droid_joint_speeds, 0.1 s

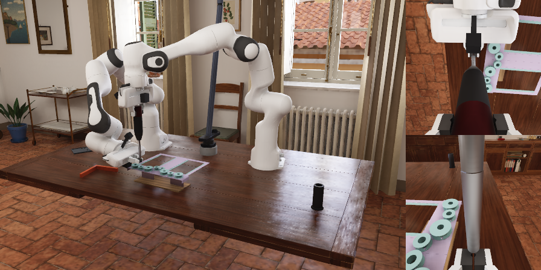R joints -27 46 47 117 77 47 31, 589 -41 138, 0 98 -21, 100 0 0, 2. L joints 18 20 22 90 -8 71 -47, 588 -32 353, 1 0 -100, -100 -2 -1, 37. Camera 1797 916 669, -85 -45 -27, -46 89 -1

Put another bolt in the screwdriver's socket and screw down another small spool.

[0.00, 0.00, 0.00, 0.00, 0.00, 0.00, 0.00, 1.00, -0.08, 0.00, 0.09, 0.01, -0.03, 0.01, -0.73, 0.66]
